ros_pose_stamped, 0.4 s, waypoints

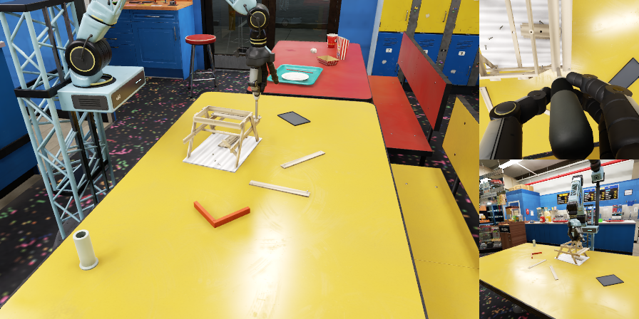R 701 100 244, 2 6 -100, 33 94 7, 23, tips 0 -20 175, 30 19 177, 0 26 178, -30 107 171. Base. Camera 826 -1326 729, -12 86 -49, 99 14 -1
pose: {position: {x: 0.7013, y: 0.0998, z: 0.2440}, orientation: {x: 0.167, y: 0.985, z: 0.032, w: 0.007}}
gripper: {position: 0.0231}
thumb: {thumb_x: 0.0000, thumb_y: -0.0202, thumb_z: 0.1753}
index: {index_x: 0.0303, index_y: 0.0193, index_z: 0.1770}
middle: {middle_x: 0.0000, middle_y: 0.0262, middle_z: 0.1779}
ring: {ring_x: -0.0303, ring_y: 0.1075, ring_z: 0.1707}
base: {forward: 0.0000, left: 0.0000, turn_left: 0.000}

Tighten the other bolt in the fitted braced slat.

pose: {position: {x: 0.7035, y: 0.1061, z: 0.2449}, orientation: {x: -0.078, y: 0.996, z: 0.033, w: -0.001}}
gripper: {position: 0.0085}
thumb: {thumb_x: 0.0000, thumb_y: 0.0038, thumb_z: 0.1651}
index: {index_x: 0.0303, index_y: -0.0007, index_z: 0.1689}
middle: {middle_x: 0.0000, middle_y: 0.0054, middle_z: 0.1701}
ring: {ring_x: -0.0303, ring_y: 0.1077, ring_z: 0.1706}
